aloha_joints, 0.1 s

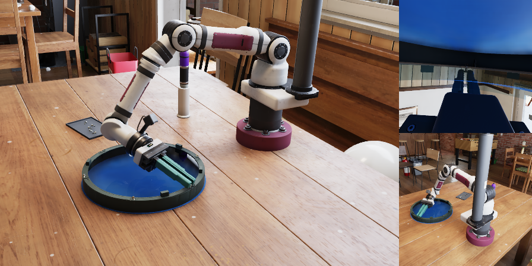R joints 0 74 73 23 107 -5, 366 204 49, -45 83 -33, -88 -47 0, 6. Camera 787 1018 585, -44 -80 -41, -88 47 3
[-0.002, 1.283, 1.275, 0.393, 1.872, -0.085, 0.08]

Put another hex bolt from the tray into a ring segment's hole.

[-0.002, 1.286, 1.273, 0.393, 1.871, -0.085, 0.25]
